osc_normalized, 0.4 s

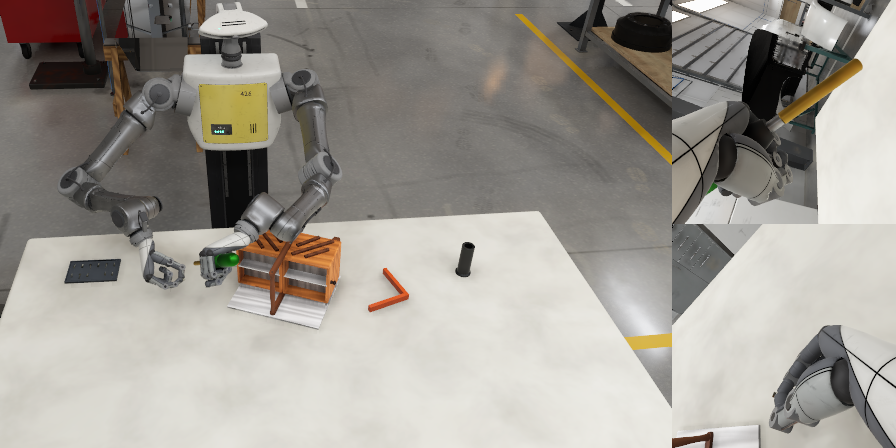R 686 -168 101, 21 89 -41, 72 -42 -55, 0, tips 19 46 123, 19 57 124, 7 47 75, -11 45 66. L 886 -75 237, 66 -14 -74, -21 91 -36, 0, tips 22 -64 115, 22 -41 73, 6 -40 73, -10 -36 68. Base. Camera 2077 -5 1333, -78 15 -60, 15 99 5

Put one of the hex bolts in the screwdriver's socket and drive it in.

[0.053, 0.031, 0.083, 0.000, 0.000, 0.000, 1.00, 0.000, 0.000, 0.000, 0.000, 0.000, 0.000, 0.000, 0.000, 0.000, 0.000, 0.000, 0.000, -0.050, -0.028, -0.068, 0.000, 0.000, 0.000, 1.00, 0.000, 0.000, 0.000, 0.000, 0.000, 0.000, 0.000, 0.000, 0.000, 0.007, 0.000, 0.000, 0.000, 0.000, 0.000]
